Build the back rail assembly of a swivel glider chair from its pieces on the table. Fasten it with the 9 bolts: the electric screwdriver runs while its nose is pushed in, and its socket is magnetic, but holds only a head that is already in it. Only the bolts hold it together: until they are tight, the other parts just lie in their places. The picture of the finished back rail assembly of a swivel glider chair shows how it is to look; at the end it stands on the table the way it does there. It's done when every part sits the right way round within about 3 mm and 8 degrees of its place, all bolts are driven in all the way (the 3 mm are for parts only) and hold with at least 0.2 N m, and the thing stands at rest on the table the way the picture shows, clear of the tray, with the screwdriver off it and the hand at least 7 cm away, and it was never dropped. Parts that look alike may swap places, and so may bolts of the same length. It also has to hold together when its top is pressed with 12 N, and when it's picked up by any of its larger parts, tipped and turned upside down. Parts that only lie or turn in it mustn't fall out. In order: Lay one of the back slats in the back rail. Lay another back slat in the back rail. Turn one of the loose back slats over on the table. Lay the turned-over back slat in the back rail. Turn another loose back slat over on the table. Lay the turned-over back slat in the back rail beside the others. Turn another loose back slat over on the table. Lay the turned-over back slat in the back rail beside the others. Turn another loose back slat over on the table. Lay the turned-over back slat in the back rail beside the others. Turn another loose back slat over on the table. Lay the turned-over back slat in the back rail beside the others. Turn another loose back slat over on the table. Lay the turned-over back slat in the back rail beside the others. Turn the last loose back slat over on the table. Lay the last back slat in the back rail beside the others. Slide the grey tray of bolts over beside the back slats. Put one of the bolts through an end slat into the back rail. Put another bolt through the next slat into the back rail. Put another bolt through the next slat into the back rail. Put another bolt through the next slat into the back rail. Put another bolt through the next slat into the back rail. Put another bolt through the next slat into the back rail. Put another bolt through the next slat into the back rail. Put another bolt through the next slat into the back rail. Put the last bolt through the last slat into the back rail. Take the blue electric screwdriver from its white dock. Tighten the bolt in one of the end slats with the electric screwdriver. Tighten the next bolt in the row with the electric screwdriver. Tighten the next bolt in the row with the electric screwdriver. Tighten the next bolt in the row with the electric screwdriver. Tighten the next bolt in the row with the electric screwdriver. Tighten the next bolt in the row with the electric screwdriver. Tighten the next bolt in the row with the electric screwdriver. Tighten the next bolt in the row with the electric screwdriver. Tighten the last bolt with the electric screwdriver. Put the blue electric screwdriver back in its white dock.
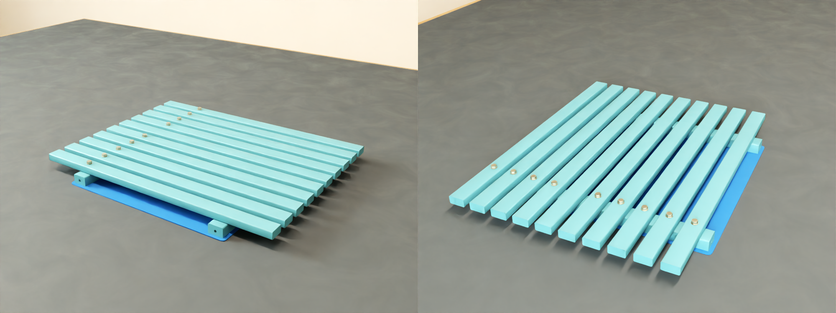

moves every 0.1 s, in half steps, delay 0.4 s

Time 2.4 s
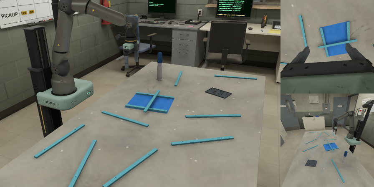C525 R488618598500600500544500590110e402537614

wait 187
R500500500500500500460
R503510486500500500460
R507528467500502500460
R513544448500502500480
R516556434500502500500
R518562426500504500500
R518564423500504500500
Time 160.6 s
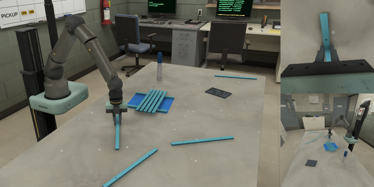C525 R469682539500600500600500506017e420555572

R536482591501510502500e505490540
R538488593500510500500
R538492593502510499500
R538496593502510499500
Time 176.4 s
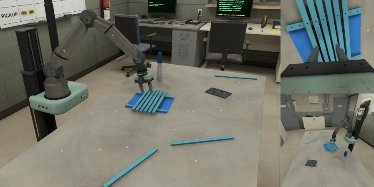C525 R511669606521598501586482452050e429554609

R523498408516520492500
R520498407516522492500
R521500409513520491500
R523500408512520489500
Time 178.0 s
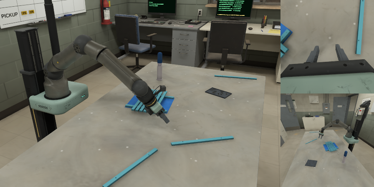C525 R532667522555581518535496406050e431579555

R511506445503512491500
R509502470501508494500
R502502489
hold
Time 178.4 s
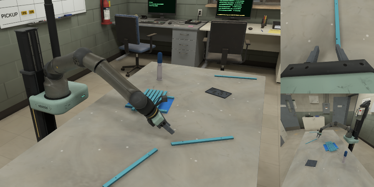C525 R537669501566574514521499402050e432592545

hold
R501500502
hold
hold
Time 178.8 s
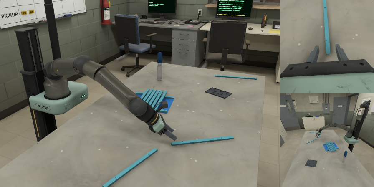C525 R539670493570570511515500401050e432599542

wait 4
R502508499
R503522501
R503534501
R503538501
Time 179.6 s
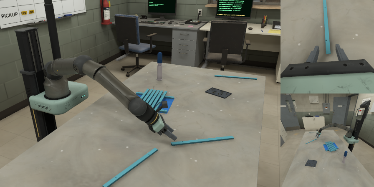C525 R539670493570570511515500401050e432599542

R502534499
R500524500
R500516500
R500510500
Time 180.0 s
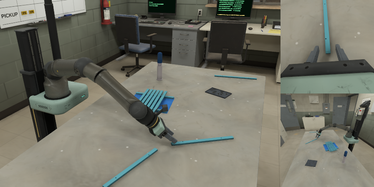C525 R539675494570570511515500401050e433602542

R500506500
hold
hold
R500500500500500500463
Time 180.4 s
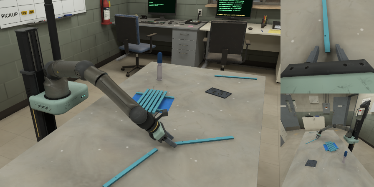C525 R540680493570570511515500401050e433605541

hold
hold
hold
hold
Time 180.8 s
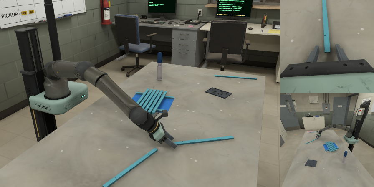C525 R540681493570570511515500401047e433606541

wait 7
R500496500
R500476500
R498454504499496503500
R488438515497486509500
R478434524496476515500
R469434530495472518500
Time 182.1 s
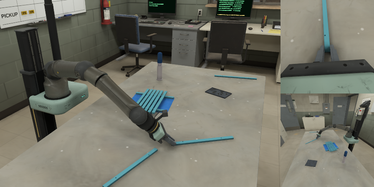C525 R539681493570570511515500401017e433606541

R466440535494470521500
R463442539493470522500
R462444537492470520500
R462446537491468518500
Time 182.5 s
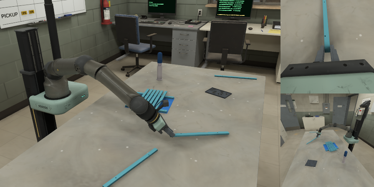C525 R537668497564575516525499403017e433598544

R464448536491468518500
R463448534488470518500
R463450532488470518500
R462450530487470516500
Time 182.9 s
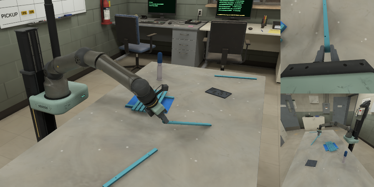C525 R529655505547585524547499412017e433590548

R466452528486470514500
R466452525484470515500
R468454524484470515500
R470454520484470513500
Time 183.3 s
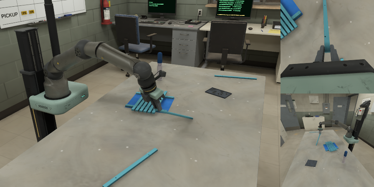C525 R520644512529592525566499425017e433582554

R473454518483470511500
R476460514482470509500
R478462514481470508500
R481460511481470508500
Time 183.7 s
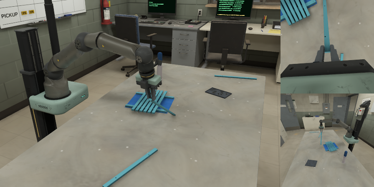C525 R513633518513597518582500442017e432574561

R484460508480470506500
R484462506480470506500
R487464506480468506500
R493468504479470504500e479472523
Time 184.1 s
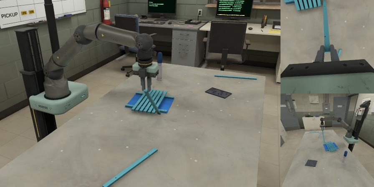C525 R507624521503600506593499463017e430566568

R495466503478470503500
R497468499478470500500
R498472501480470499500
R501474502480470499500
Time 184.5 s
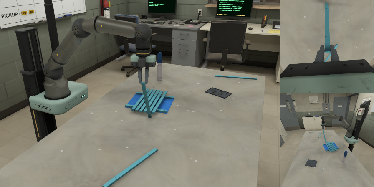C525 R504615523499600490599500487017e427559575

R506476501481470496500
R507476500479472494500
R507478500479472494500
R508482502481470493500
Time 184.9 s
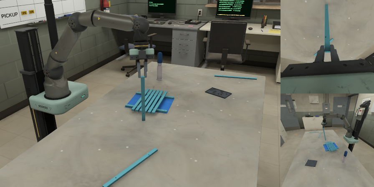C525 R503608523503596474599500510017e421553581

R510484501482468491500
R512484499482470491500
R513488501482470491500
R513492501483470489500
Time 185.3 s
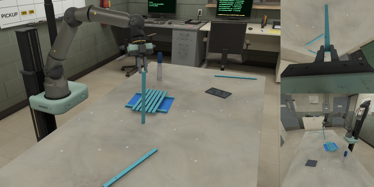C525 R504603523513591460595500532017e415547586

R512492499484470487500
R513494501484470487500
R514496503486470486500
R513500501487472484500
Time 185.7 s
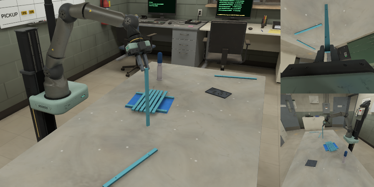C525 R507600523530583453584500554017e408543589

R513506501487470484500
R513512501486470483500
R512518499489470483500
R510518501492474484500
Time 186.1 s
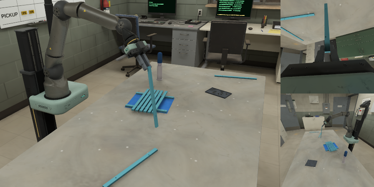C525 R510599523550573453569500572017e401540590

R506516501493476486500
R503518505494478487500
R498520504496478486500
R496522508496478486500
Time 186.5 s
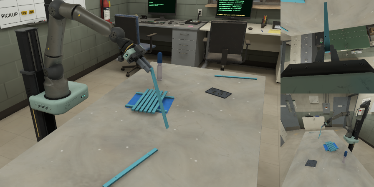C525 R513601524569561460551500586017e396539587

R494524509494476484500
R494530513495472482500
R478534510497472481500
R457538512499478484500
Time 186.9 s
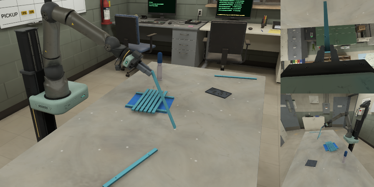C525 R514606524581551470535500594017e389541574

R437538513500486493500
R424538512502494506500
R417542512503498519500
R416548510504498531500
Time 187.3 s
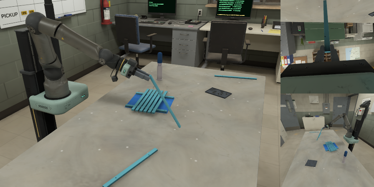C525 R511612526591539485517500599017e376552551

R416554510503500537500
R417556509504500538500
R423560508505500540500
R427564505505500540500
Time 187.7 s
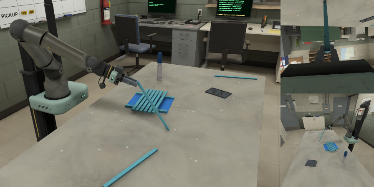C525 R495621529590542490511500599017e361556546

R432566507505500540500
R438570505505500540500
R450572504504500538500
R458572506504500538500
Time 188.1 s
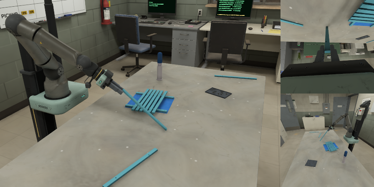C525 R476633531576565492510501599017e355550554

R463574505504500538500
R468578502504502538500
R474578500503502537500
R479574502503500537500
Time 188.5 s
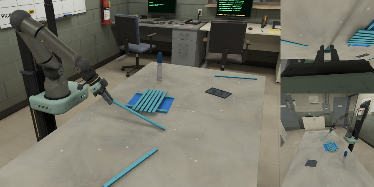C525 R463648532554584495510500600017e360547558

R485568503502500532500
R491556501502500528500
R494546502501500523500
R496540501502500521500
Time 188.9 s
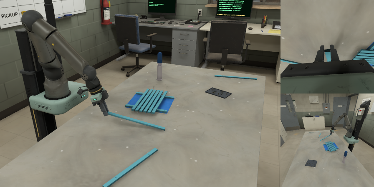C525 R456665533528596497510500599017e375548556

R498530501502500513500
R500520500502500506500
hold
R500502500
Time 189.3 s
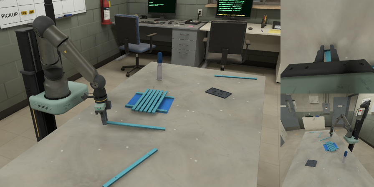C525 R453678533507600499510500599017e389554551

hold
hold
hold
hold
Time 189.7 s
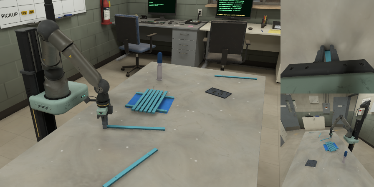C525 R453683533500600500510500599017e393557548

hold
hold
R500500500500500500533
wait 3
R500492500
R503472501
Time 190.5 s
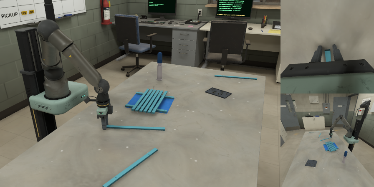C525 R453683533500600500511500599046e393557548

R518454498
R546448493
R572452493
R588466492
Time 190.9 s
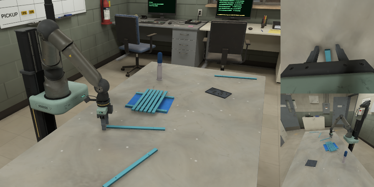C525 R453682533500600500510500599050e393557549

R597478491
R599488490e558544483
R599494490
R600498489
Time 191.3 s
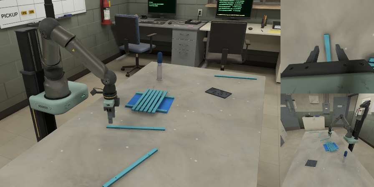C525 R465671532500600500511500599050e395556551

R602500490
R599502490
R599502490
R594504490
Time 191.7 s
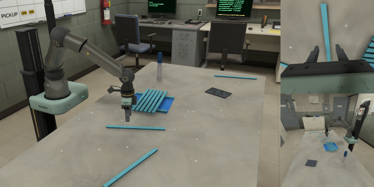C525 R487668530500600501511499599050e408565548

R585506491e567572511
R568504493
R544504495
R521502498
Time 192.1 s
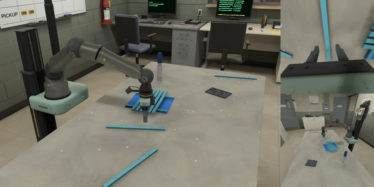C525 R509668528500600501511499599050e424578548

R504500499
hold
hold
hold
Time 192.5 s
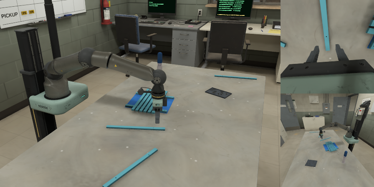C525 R522669526500600501511499599050e437592551

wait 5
R491508501
R473520503
R457532504
R447540504
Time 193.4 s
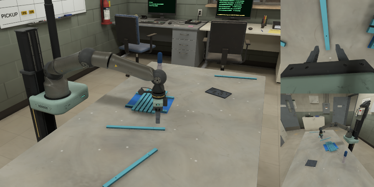C525 R522669526500600500511500599050e437592551

R456542503
R475540502
R491530501
R497518499
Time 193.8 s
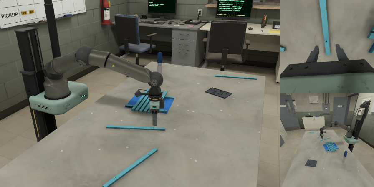C525 R517673527500600500511500599050e433588549

R500508500
R500504500
hold
R500500500500500500461
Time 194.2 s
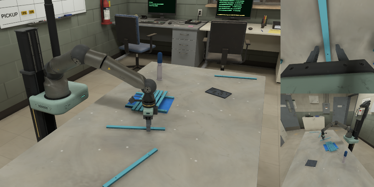C525 R510682527500600500511500599050e429587546

hold
hold
hold
hold
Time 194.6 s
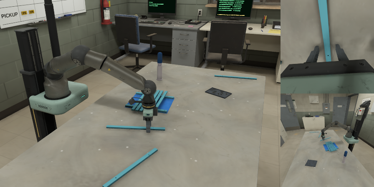C525 R510683527500600500511500599050e430587546

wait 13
R499482503
R499462506500498500500
R496452529500488500500e486470507
R493456558500478500500
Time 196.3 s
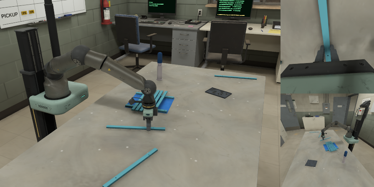C525 R510683527500600500511500599017e430587546

R490464576498470501500
R489476584500466500500
R490486586501464502500
R489490584501464502500
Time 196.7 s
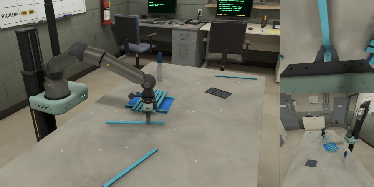C525 R510675532501600500504500600017e428583547

R490494586500466500500e497480517
R489496589500466500500
R488496587501464502500
R488496587500464500500
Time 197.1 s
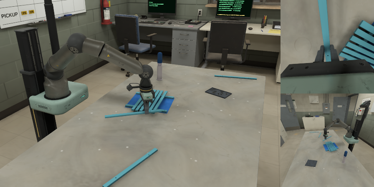C525 R507670551500600500478500597017e425574553

R490498586502466499500
R490502586501466502500
R490502586500466500500
R488502587500466500500e514498517
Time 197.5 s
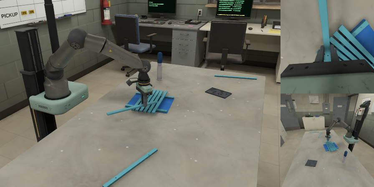C525 R505669570500600500452500588017e425570557

R490502586500464500500
R490504586503464501500
R489504589503466501500
R489506584500466500500
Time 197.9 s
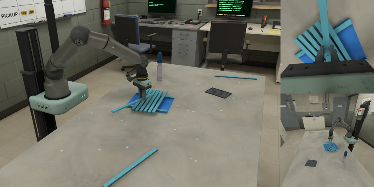C525 R502670590501600500430501572017e427567563

R489508584500466500500
R489510582500468500500
R491510566500474500500e522512522
R494506549500480500500
